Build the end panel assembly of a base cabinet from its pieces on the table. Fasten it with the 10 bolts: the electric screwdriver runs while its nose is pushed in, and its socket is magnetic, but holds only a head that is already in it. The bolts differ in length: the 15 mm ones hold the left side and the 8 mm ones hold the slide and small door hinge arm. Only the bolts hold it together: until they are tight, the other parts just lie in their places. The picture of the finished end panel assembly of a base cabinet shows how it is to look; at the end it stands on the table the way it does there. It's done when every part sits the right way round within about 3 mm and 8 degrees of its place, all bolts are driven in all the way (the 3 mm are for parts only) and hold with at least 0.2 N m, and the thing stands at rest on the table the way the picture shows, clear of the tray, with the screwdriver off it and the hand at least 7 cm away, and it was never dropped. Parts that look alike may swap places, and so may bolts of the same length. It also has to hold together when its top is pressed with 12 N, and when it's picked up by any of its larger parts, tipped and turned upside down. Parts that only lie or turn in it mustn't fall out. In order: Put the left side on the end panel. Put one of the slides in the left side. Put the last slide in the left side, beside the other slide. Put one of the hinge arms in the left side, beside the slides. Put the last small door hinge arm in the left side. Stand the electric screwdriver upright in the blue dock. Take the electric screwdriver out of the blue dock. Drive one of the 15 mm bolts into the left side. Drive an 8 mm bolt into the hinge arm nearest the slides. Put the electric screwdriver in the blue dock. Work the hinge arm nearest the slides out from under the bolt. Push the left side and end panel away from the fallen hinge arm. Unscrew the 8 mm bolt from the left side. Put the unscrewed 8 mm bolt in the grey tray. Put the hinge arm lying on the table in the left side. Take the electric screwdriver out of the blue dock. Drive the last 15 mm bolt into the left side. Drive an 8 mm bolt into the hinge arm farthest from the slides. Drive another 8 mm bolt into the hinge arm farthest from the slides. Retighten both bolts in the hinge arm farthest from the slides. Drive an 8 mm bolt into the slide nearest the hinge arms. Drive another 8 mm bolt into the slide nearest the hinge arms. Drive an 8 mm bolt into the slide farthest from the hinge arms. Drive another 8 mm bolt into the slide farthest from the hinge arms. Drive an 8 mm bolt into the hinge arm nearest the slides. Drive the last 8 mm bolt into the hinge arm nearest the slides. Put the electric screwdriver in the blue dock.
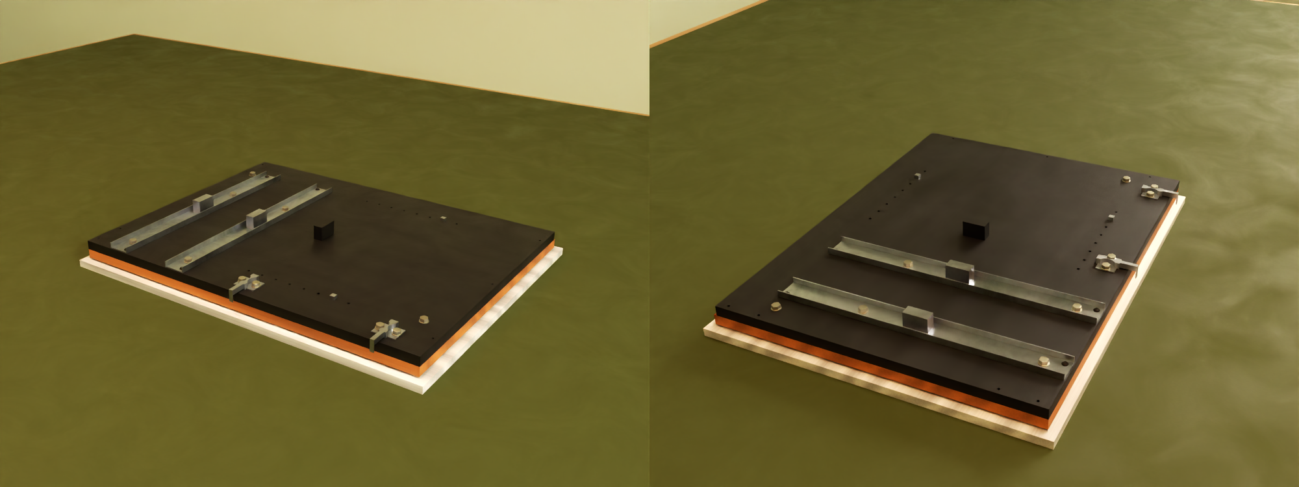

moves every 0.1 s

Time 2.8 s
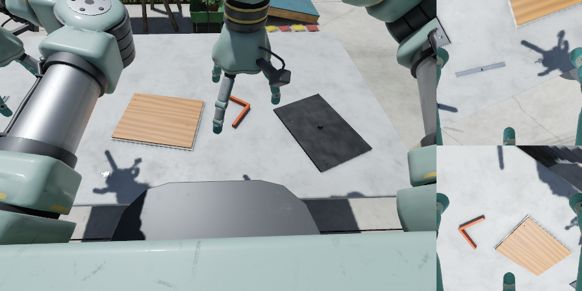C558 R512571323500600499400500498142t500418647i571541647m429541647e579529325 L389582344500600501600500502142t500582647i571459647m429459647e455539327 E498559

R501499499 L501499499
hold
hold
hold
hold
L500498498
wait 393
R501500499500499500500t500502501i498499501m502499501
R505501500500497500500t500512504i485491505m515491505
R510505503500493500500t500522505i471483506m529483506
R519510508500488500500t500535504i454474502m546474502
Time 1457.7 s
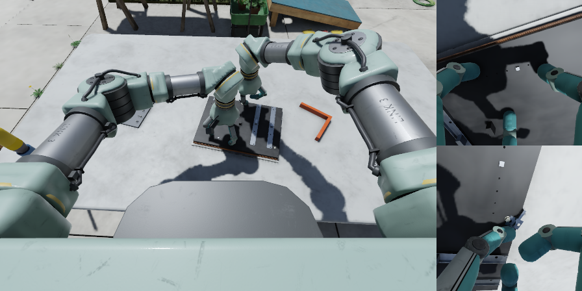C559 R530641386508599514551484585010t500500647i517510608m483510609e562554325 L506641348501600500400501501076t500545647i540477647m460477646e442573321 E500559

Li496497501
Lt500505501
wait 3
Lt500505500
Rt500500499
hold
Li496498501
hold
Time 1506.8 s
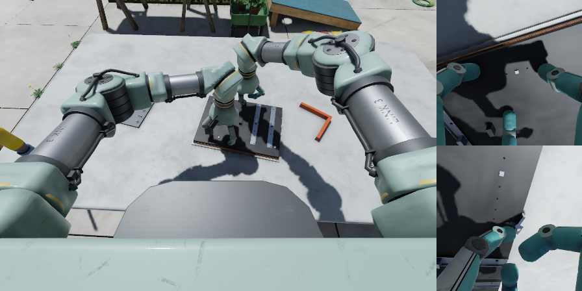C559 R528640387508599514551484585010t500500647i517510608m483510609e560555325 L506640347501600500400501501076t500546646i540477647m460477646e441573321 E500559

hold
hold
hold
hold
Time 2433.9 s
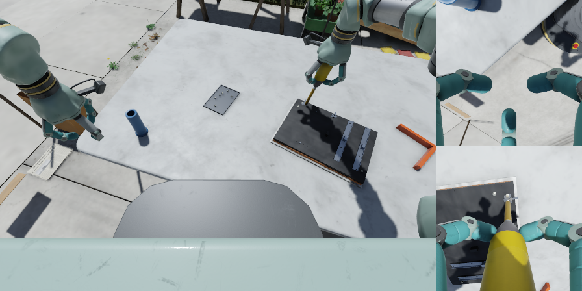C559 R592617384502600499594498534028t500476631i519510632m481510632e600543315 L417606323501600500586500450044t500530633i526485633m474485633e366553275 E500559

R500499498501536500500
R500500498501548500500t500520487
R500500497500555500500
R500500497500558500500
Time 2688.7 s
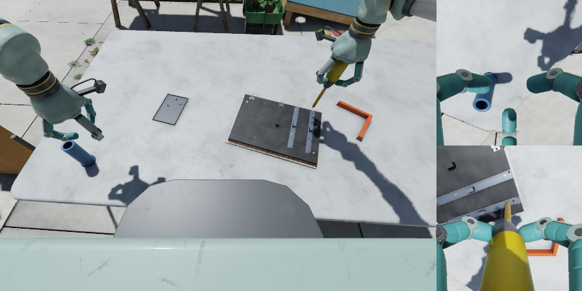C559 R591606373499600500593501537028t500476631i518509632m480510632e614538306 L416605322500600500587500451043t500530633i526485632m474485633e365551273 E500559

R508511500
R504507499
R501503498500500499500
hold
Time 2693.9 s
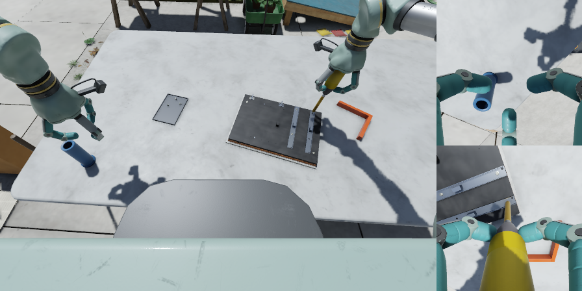C559 R593613374501600500593499538028t500476631i518509632m480510632e614542307 L416605322500600500587500451043t500530633i526485632m474485633e365551273 E500559

R500502499
R500501499500500500500
hold
hold
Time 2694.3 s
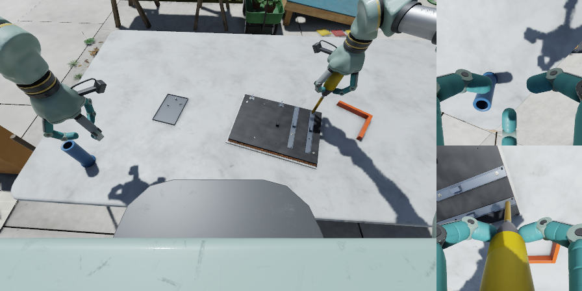C559 R593614374501600500593499538028t500476631i518509632m480510632e614543307 L416605322500600500587500451043t500530633i526485632m474485633e365551273 E500559

hold
hold
hold
hold
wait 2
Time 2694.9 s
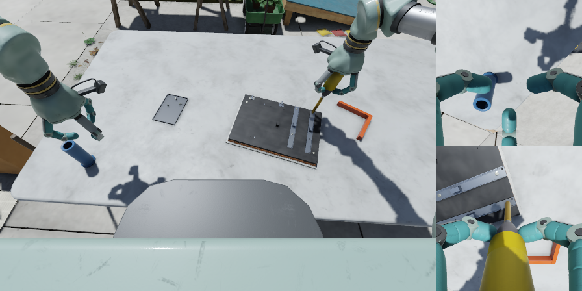C559 R593615374501600500593499538028t500476631i518509632m480510632e614543307 L416605322500600500587500451043t500530633i526485632m474485633e365551273 E500559

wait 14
Rm527484477
hold
hold
R500500498
R500503498
R500506498i478487481
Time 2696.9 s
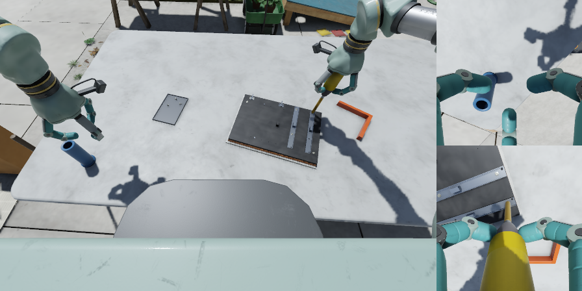C559 R593615374501600500593499538028t500476631i518509632m481510632e614543307 L416605322500600500587500451043t500530633i526485632m474485633e365551273 E500559

R501508498
Rm527483477 L500499499
hold
hold
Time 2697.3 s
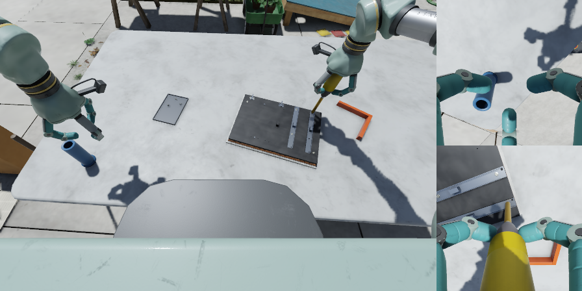C559 R593616374501600500593499538028t500477631i518509631m481510632e614544308 L416605322500600500587500451043t500530633i526485632m474485633e365551274 E500559

R500504498
R500505497
hold
R501506497
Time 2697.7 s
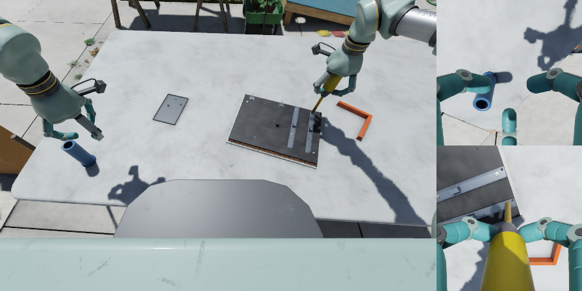C559 R593616374501600500593499538028t500477631i518509631m481510632e614544308 L416605322500600500587500451043t500530633i526485632m474485633e365551274 E500559

R502505497m526483477
R503506498
R503506499t499520486
R501505500
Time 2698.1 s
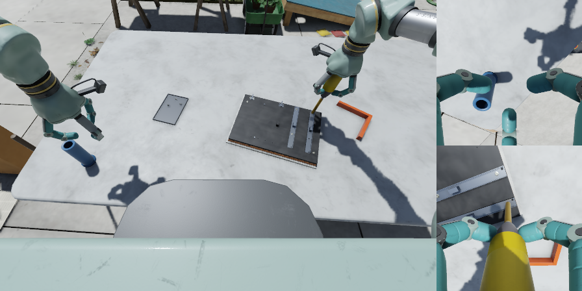C559 R594616374501600500593499538028t500477631i518509631m481511632e615544308 L416605322500600500587500451043t500530633i526485632m474485633e365551274 E500559

R500504500m526482477
R501505499i476489481
R500506497
Rm524482479
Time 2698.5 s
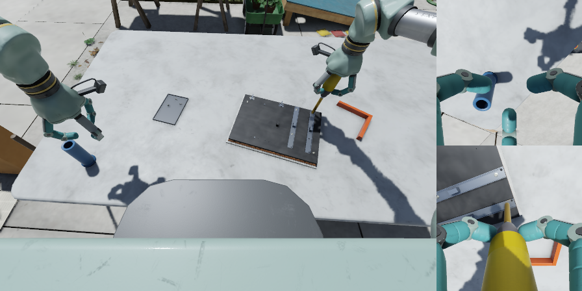C559 R593616374501600500593499538028t500477631i519509631m482511631e614544308 L416605322500600500587500451043t500530633i526485632m474485633e365551274 E500559

R501506496
R501506497
Rm524481478
hold
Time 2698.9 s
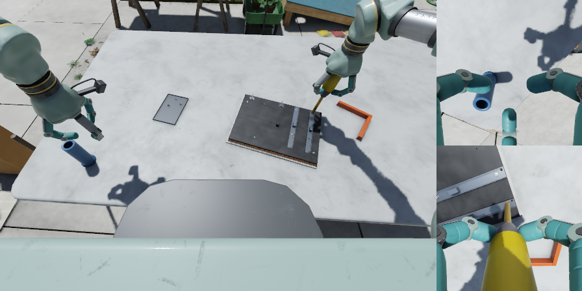C559 R593616374501600501593499538028t500477631i519509631m482511631e614544308 L416605322500600500587500451043t500530633i526485632m474485633e365551274 E500559

Ri476489481
hold
R501506497m524481479
hold
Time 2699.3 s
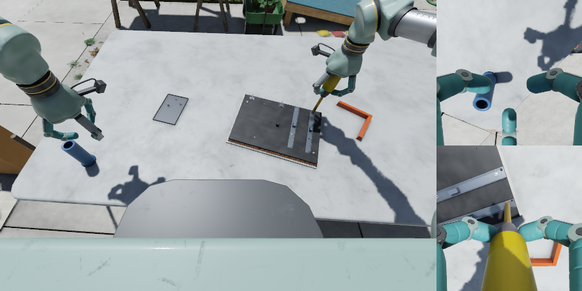C559 R593617374501600501593499538028t500477631i519509631m482511631e614544308 L416605322500600500587500451043t500530633i526485632m474485633e365551274 E500559

hold
hold
R501506498
Ri476490481
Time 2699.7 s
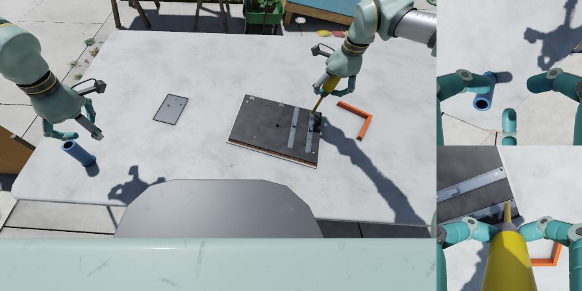C559 R593617374501600501593499538028t500477631i519509631m482511631e614544308 L416605322500600500587500451043t500530633i526485632m474485633e365551274 E500559

hold
R501506497m523481479
hold
hold
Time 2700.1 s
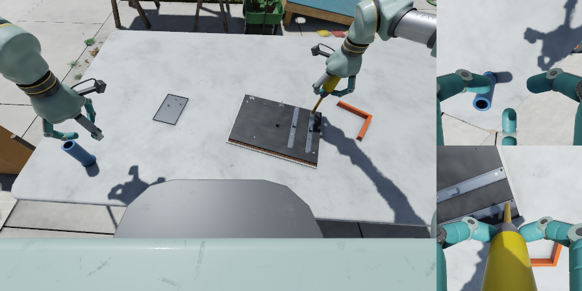C559 R593617374501600501593499538028t500477631i519509631m481511631e614544308 L416605322500600500587500451043t500530633i526485632m474485633e365551274 E500559

hold
hold
R501506497
hold
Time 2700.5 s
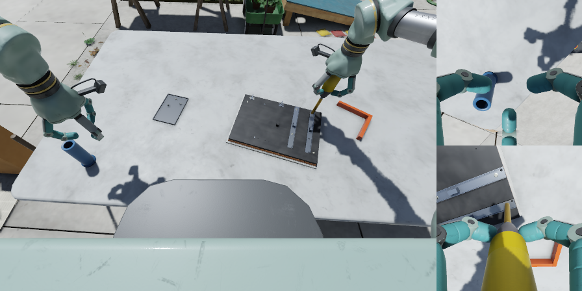C559 R593617374501600501593499538028t500477631i519509631m481511631e614544308 L416605322500600500587500451043t500530633i526485632m474485633e365551274 E500559

Rm523481480
R501506498m523479478
hold
Rm523480480
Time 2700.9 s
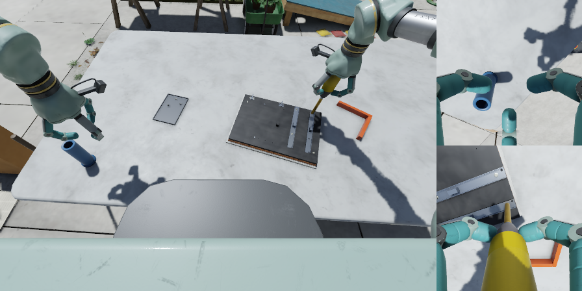C559 R593617374501600501592499538028t500477630i519509631m481511631e614544308 L416605322500600500587500451043t500530633i526485632m474485633e365551274 E500559

Rt500520487m522480480
hold
Ri476490482m523480480
hold
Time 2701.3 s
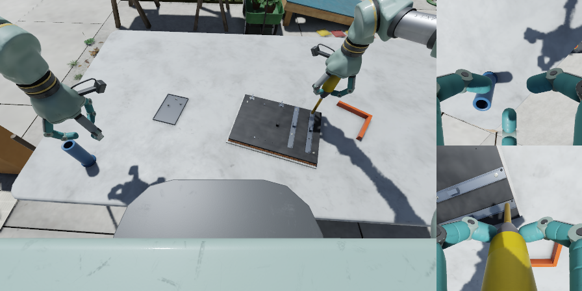C559 R593617374501600501593499538028t500477631i518510631m481511631e614544308 L416605322500600500587500451043t500530633i526485632m474485633e365551274 E500559

hold
R502505497
R501491498
R501474498m522480480
R501468499m523480479
R501470499i476490481m525480476
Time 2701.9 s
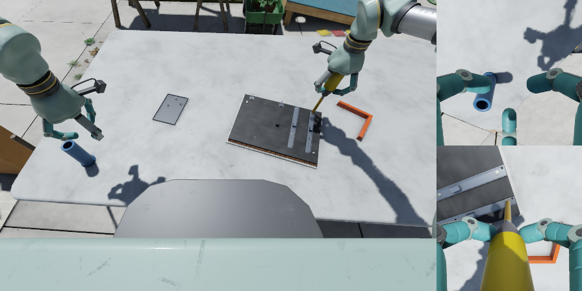C559 R593613374501600500593499538028t500476631i517510631m480509632e614542307 L416605322500600500587500451043t500530633i526485632m474485633e365551273 E500559

R500478498m525482477
Rm525482478
Ri478489482
hold
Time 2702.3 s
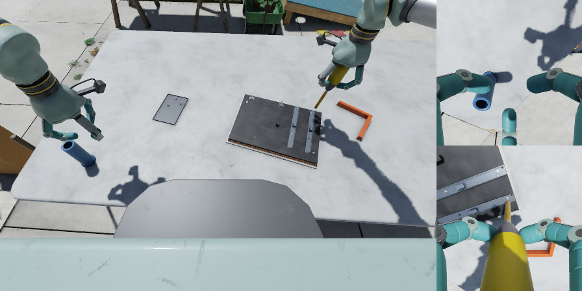C559 R593608374501600500593499538028t500477631i517511631m479509632e614539307 L416605322500600500587500451043t500530633i526485632m474485633e365551273 E500559

Ri478488482
hold
hold
Rm526483477
hold
